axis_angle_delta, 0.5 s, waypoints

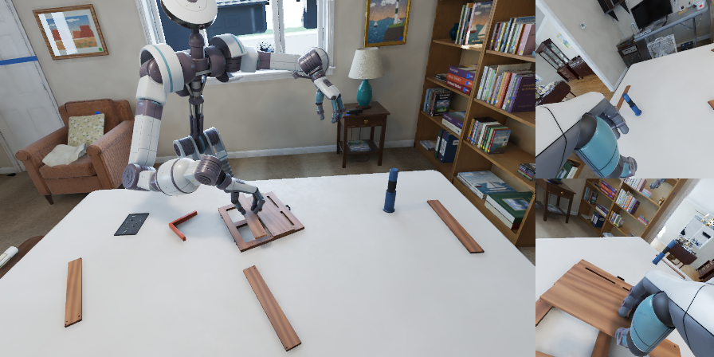R 614 -222 74, 1 2 -100, 45 89 3, 24, tips 21 38 152, 31 80 154, 6 86 154. L 660 245 335, 0 0 -100, -100 1 0, 45, tips 21 -25 153, 30 -91 155, 6 -91 154. Base. Camera 1423 -792 760, -66 57 -49, 68 72 -9

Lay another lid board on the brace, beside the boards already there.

right position: -0.7 2.2 -2.3; rotation: 0.04 0.04 1.00 6.3; gripper: 1.0; thumb: 0.4 2.5 -0.9; index: -0.1 -1.5 -0.5; middle: 0.0 -0.9 -0.3
left position: 0.0 0.0 0.0; gripper: 4.6; thumb: 0.0 0.1 0.0; index: 0.0 0.0 0.0; middle: 0.0 0.0 0.0
base: 0.0 0.0 0.0
